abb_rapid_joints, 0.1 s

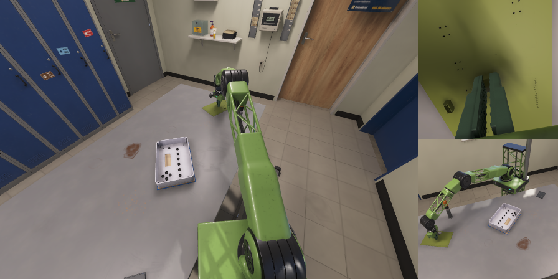R joints -1 68 50 0 62 57, 1143 27 7, 0 0 -100, 83 56 0, 7. Torso joints 583. Base. Head -4 46. Camera 20 189 745, 69 -5 -72, -7 -100 0
MoveAbsJ [-1.4,67.6,50.4,-0.4,62.1,57.3], vmax, fine, tool0;
g_MoveTo 6.9;
Set_torso [582.5];
Set_base [0.0,0.0,0.0];
Set_head [-4.0,46.0];

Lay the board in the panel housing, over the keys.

MoveAbsJ [-1.4,67.4,50.4,-0.4,62.3,57.4], vmax, fine, tool0;
g_MoveTo 0.4;
